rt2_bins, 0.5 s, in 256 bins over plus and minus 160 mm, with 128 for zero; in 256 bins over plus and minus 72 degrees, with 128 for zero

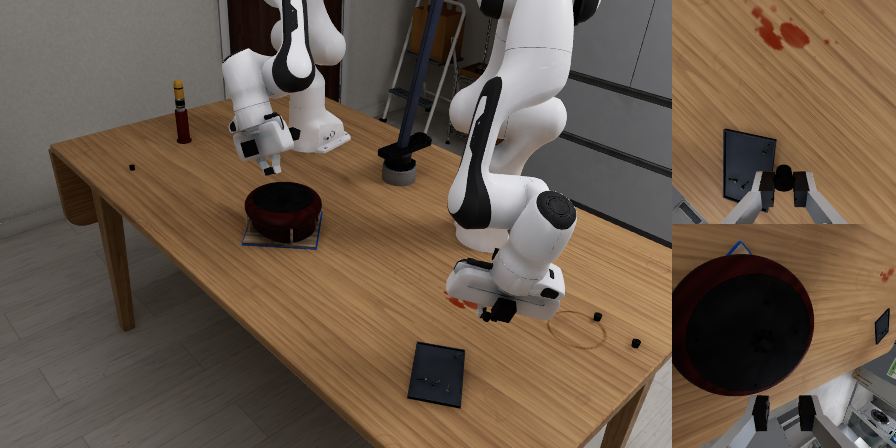R 454 -9 170, 1 48 -88, -2 88 48, 24. L 403 615 99, 0 -28 -96, -66 72 -21, 15. Camera 1236 1090 859, -57 -63 -53, -75 66 3

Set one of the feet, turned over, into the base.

0 148 118 146 160 180 87 178 160 50 154 100 139 144 222
